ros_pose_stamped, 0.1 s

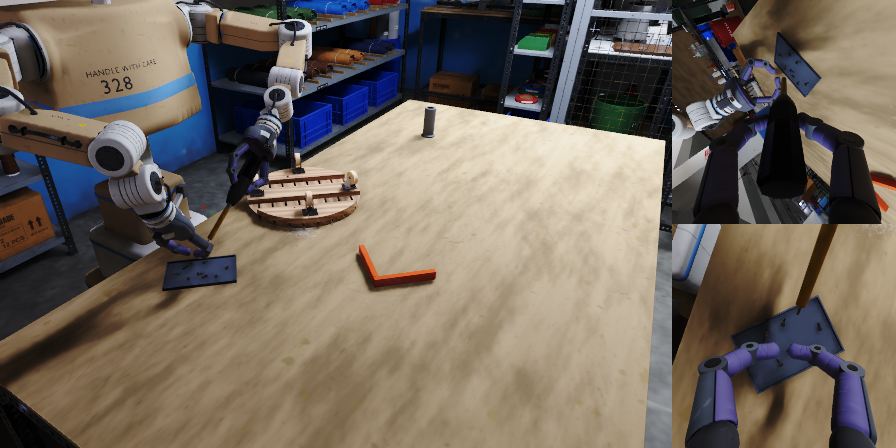R 450 -213 48, -10 45 -89, 97 26 2, 8, tips 0 -13 130, 0 12 131. L 454 -53 145, 16 -84 -52, 32 54 -78, 26, tips 0 21 145, 0 -22 145. Base. Camera 1130 -748 606, -45 73 -51, 85 52 0
right_pose: {position: {x: 0.4504, y: -0.2132, z: 0.0478}, orientation: {x: -0.591, y: -0.771, z: -0.153, w: 0.182}}
right_gripper: {position: 0.0082}
right_thumb: {thumb_x: 0.0000, thumb_y: -0.0129, thumb_z: 0.1300}
right_index: {index_x: 0.0000, index_y: 0.0119, index_z: 0.1306}
left_pose: {position: {x: 0.4544, y: -0.0530, z: 0.1453}, orientation: {x: 0.103, y: 0.866, z: -0.466, w: 0.150}}
left_gripper: {position: 0.0255}
left_thumb: {thumb_x: 0.0000, thumb_y: 0.0206, thumb_z: 0.1446}
left_index: {index_x: 0.0000, index_y: -0.0215, index_z: 0.1454}
base: {forward: 0.0000, left: 0.0000, turn_left: 0.000}

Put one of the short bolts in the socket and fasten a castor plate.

right_pose: {position: {x: 0.4467, y: -0.2176, z: 0.0478}, orientation: {x: -0.495, y: -0.851, z: -0.094, w: 0.148}}
right_gripper: {position: 0.0083}
right_thumb: {thumb_x: 0.0000, thumb_y: -0.0127, thumb_z: 0.1300}
right_index: {index_x: 0.0000, index_y: 0.0112, index_z: 0.1306}
left_pose: {position: {x: 0.4583, y: -0.0175, z: 0.1682}, orientation: {x: 0.096, y: 0.880, z: -0.441, w: 0.147}}
left_gripper: {position: 0.0108}
left_thumb: {thumb_x: 0.0000, thumb_y: -0.0114, thumb_z: 0.1277}
left_index: {index_x: 0.0000, index_y: 0.0234, index_z: 0.1174}
